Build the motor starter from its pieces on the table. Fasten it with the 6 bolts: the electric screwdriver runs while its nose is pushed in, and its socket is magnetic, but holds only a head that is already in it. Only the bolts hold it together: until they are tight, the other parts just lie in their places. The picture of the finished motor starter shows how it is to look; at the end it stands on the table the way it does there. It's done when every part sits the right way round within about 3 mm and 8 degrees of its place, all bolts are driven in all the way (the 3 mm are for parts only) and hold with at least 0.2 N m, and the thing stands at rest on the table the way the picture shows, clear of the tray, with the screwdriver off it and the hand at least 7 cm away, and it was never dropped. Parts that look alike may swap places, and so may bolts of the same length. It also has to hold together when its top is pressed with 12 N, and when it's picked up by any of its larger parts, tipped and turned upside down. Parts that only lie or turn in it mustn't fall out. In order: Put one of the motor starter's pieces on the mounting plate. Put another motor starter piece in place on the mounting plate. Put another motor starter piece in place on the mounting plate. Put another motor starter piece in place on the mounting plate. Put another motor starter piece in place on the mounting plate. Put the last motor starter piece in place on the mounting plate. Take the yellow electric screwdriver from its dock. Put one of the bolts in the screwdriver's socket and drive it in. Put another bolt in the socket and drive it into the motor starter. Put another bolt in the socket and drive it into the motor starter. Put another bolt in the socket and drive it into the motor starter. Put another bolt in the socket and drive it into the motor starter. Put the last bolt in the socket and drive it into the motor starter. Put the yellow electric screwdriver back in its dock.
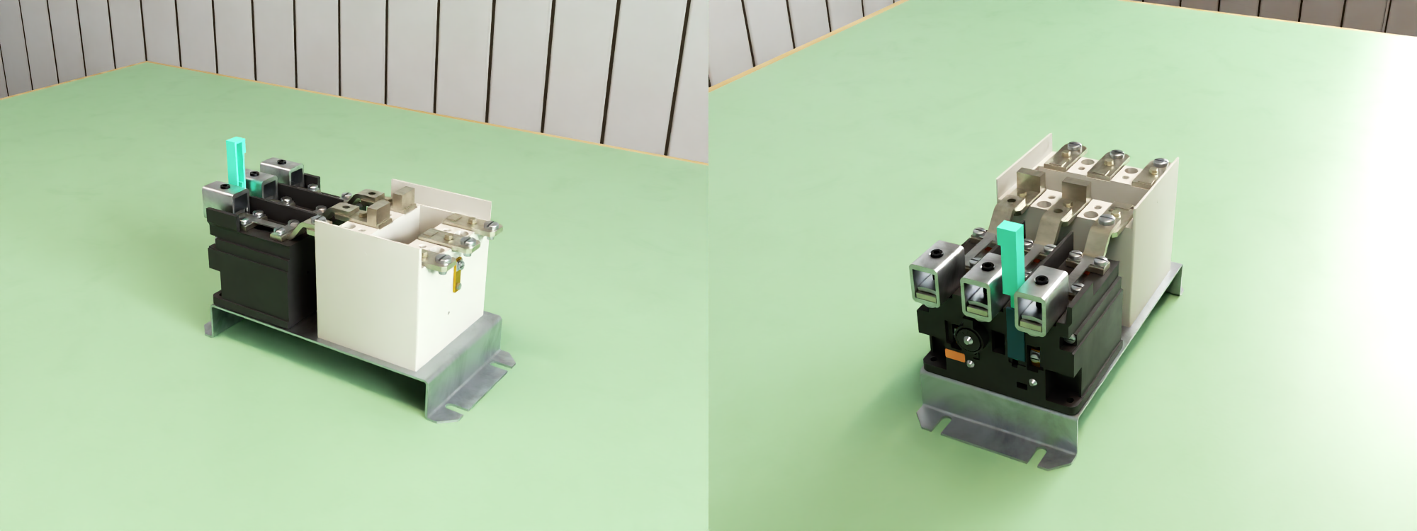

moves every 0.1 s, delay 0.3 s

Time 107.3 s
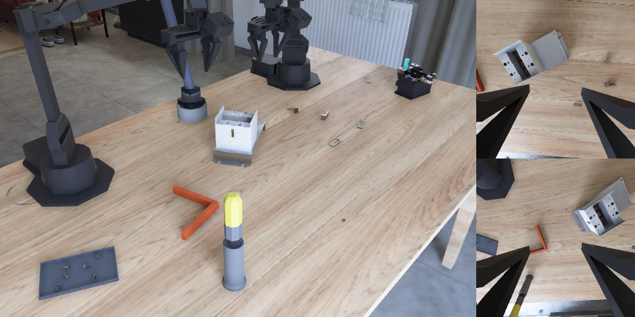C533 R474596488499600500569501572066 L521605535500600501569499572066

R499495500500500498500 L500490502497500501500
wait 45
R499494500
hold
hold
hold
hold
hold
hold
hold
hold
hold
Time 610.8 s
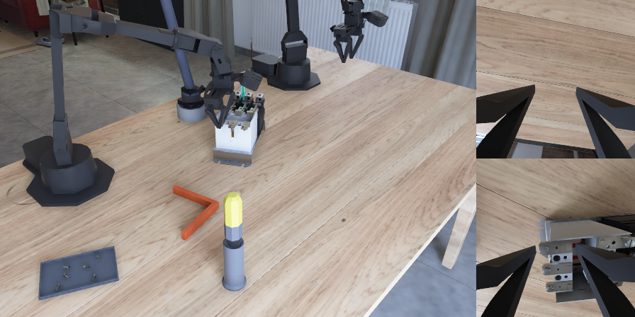C533 R488641510506600506522492597050 L588622581511599493564498577052

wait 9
R502491500501500498500
R502480500501500496500
R502469499502500495500
R502460496503503494500
R503454490505507494500
R503454479507514496500
R502457466509521498505
R502460453512529500500
R502463444514535501500
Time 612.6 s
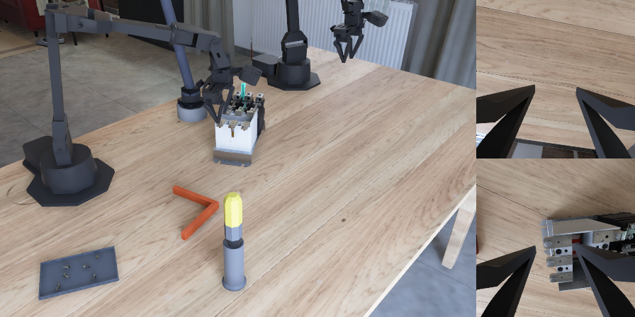C533 R488634508507599509528490596050 L588622581511599493564498577052

R502466439515539501500
R502467437516540500500
R501467435516540499500
R500467434515540498500
R499473432515540499500
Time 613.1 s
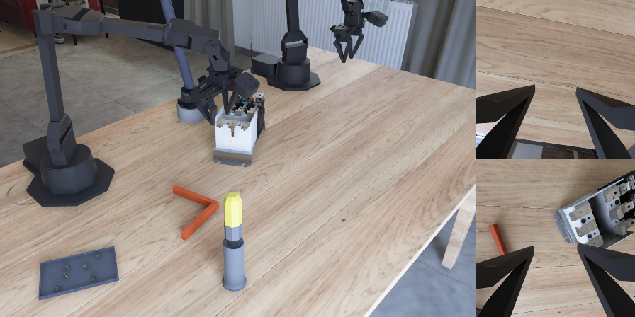C533 R488627488506597522567480571055 L588622581511599493564498577052

R499477432515539499504
R499476433516538497500
R500474434515537496500
R500473434515536494500
R500473434515535492500
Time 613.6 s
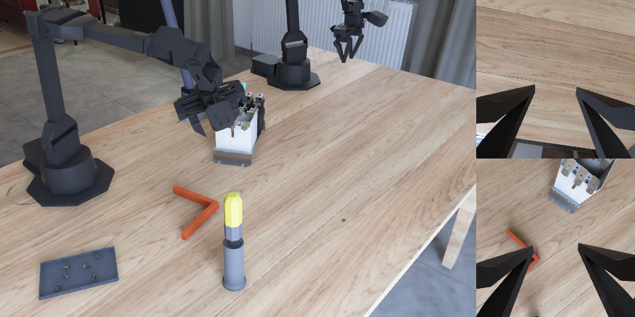C533 R488622465517592535592473527059 L588622581511599493564498577052

R500472432515534490500
R499470431515534489500
R497470430516534488500
R495472430517534488500
R493475429518534488500
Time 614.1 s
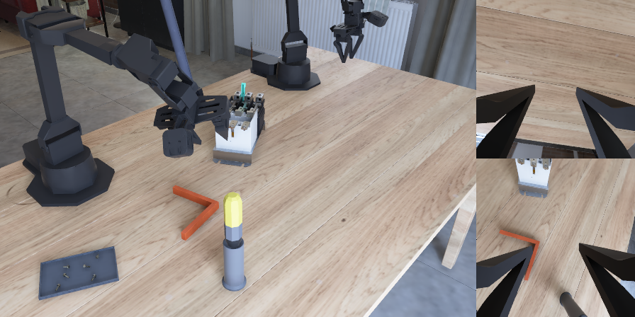C533 R487614441541582540591467476059 L588622581511599493564498577052

R493479428520535489500
R492484427523535489500
R492490428524535489500
R494497434524532490500
R499501444522528491500
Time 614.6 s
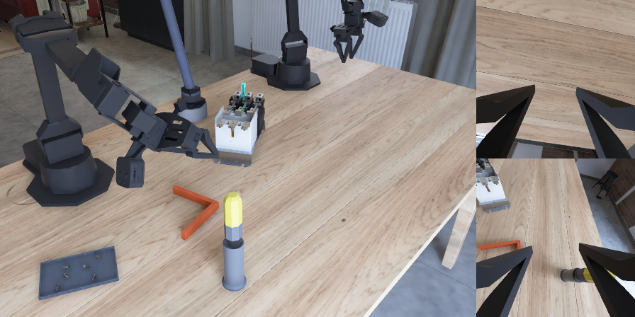C533 R485607415567566534565469430059 L588622581511599493564498577052

R506504459518522493500
R511506473512515495500
R513507486507509497500
R511507495504505498500
R509503499
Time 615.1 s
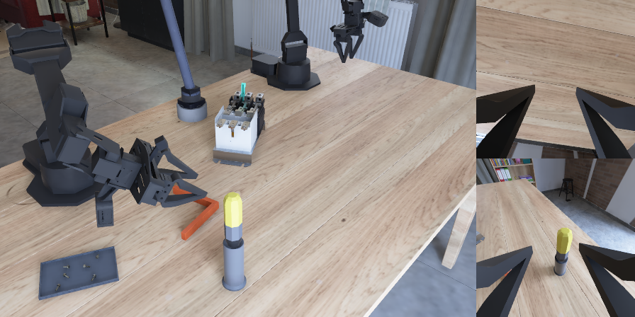C533 R484609393584549522529493405059 L588622581511599493564498577052

hold
hold
hold
hold
hold
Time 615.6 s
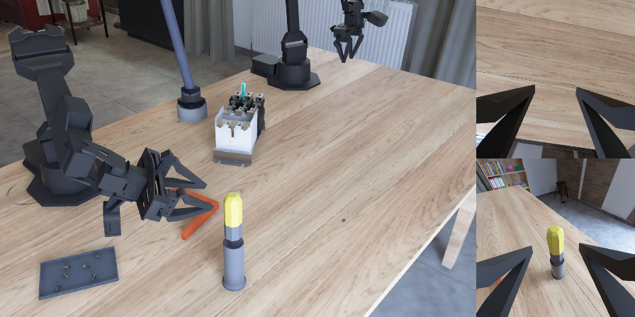C533 R486612391586547520525496403059 L588622581511599493564498577052

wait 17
R502497501500500499503
R503498502
R505500502501501499492
R510503503
R515506505500500498488
R520505505
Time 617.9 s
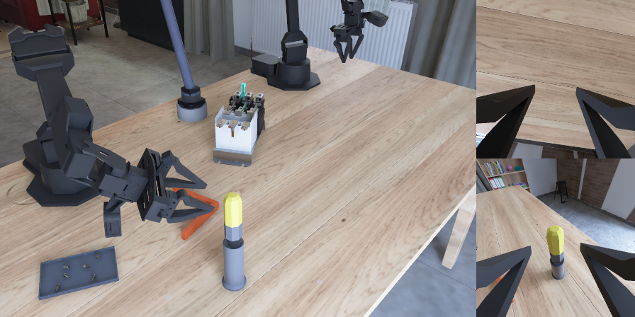C533 R486612391586547520525496403062 L588622581511599493564498577052

R522502504498500497500
R522501503
R521500503498500498500
R519501503
R518500503
